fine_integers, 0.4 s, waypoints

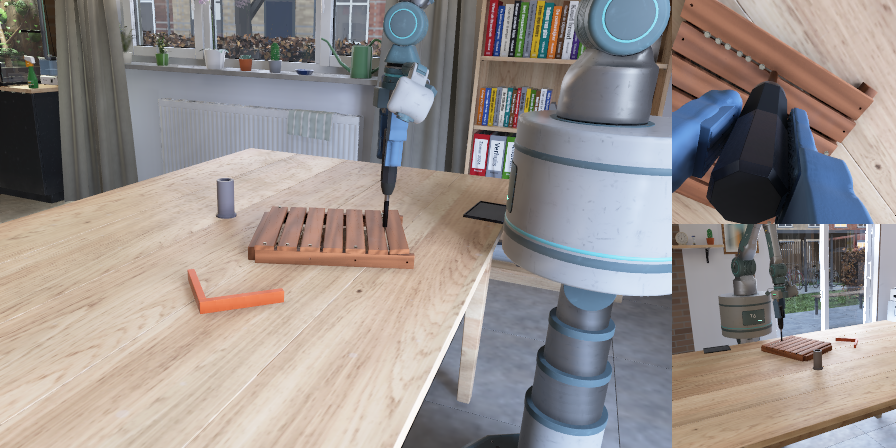R 390 87 180, 3 3 -100, -60 80 0, 29. Base. Camera 65 1122 405, 37 -87 -32, -92 -40 3
39042,8692,18050,-9782,29421,210,2901,0,0,0

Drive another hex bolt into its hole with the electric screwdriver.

39066,8677,18336,-9782,29414,204,1,-2,-13,-1
